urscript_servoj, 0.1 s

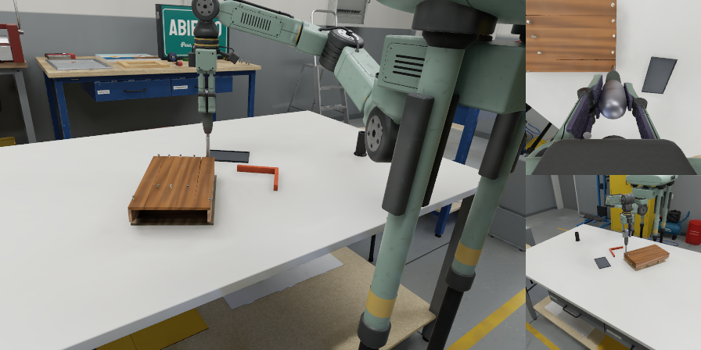R joints 29 108 -78 86 107 -103 0, 742 154 226, 0 -1 -100, 87 -48 1, 33. Torso joints 609. Base. Camera -174 598 460, 75 -53 -40, -56 -83 5
servoj([0.4980, 1.8809, -1.3670, 1.4960, 1.8643, -1.7935, -0.0042])
rq_move(184)
set_torso([0.609])
set_base([0.000, 0.000, 0.0000])

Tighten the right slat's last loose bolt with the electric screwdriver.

servoj([0.4962, 1.8811, -1.3686, 1.4940, 1.8649, -1.7959, -0.0048])
rq_move(223)
set_base([0.000, 0.000, 0.0001])
